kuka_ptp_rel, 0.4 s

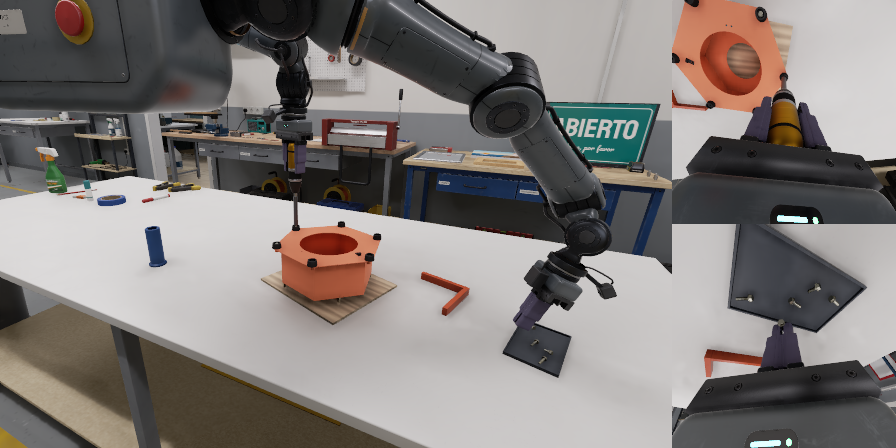R joints 42 66 -95 32 -58 46 -38, 245 -672 803, -6 37 -93, -99 -15 0, 3. L joints 103 -10 -109 81 -71 16 150, 430 -110 1055, -1 0 -100, 53 85 0, 35. Torso joints 518. Base. Camera -433 -428 1221, 92 21 -33, 23 -97 2

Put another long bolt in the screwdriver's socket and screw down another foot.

R: PTP_REL {A1 0.04, A2 -0.02, A3 -0.05, A4 -0.04, A5 -0.01, A6 0.03, A7 -0.01}
R: GRIP(0.2)
L: PTP_REL {A1 -0.17, A2 -0.12, A3 -0.13, A4 -0.24, A5 0.09, A6 -0.07, A7 -0.11}
L: GRIP(0.0)
